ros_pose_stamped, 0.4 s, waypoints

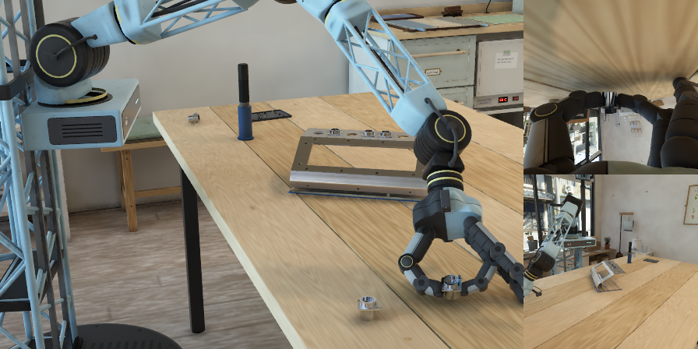R 741 -592 19, -9 -70 -71, 96 -25 12, 20, tips 0 -25 158, 30 109 169, 0 18 160, -30 113 167. Camera 408 -1680 579, 3 95 -31, 100 -4 -3
pose: {position: {x: 0.7406, y: -0.5918, z: 0.0189}, orientation: {x: 0.747, y: 0.545, z: -0.263, w: 0.274}}
gripper: {position: 0.0198}
thumb: {thumb_x: 0.0000, thumb_y: -0.0247, thumb_z: 0.1579}
index: {index_x: 0.0303, index_y: 0.1085, index_z: 0.1689}
middle: {middle_x: 0.0000, middle_y: 0.0184, middle_z: 0.1598}
ring: {ring_x: -0.0303, ring_y: 0.1133, ring_z: 0.1666}

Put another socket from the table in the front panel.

pose: {position: {x: 0.7407, y: -0.5910, z: 0.0150}, orientation: {x: 0.747, y: 0.546, z: -0.263, w: 0.273}}
gripper: {position: 0.0052}
thumb: {thumb_x: 0.0000, thumb_y: -0.0236, thumb_z: 0.1578}
index: {index_x: 0.0303, index_y: 0.1130, index_z: 0.1661}
middle: {middle_x: 0.0000, middle_y: 0.0148, middle_z: 0.1582}
ring: {ring_x: -0.0303, ring_y: 0.1173, ring_z: 0.1636}
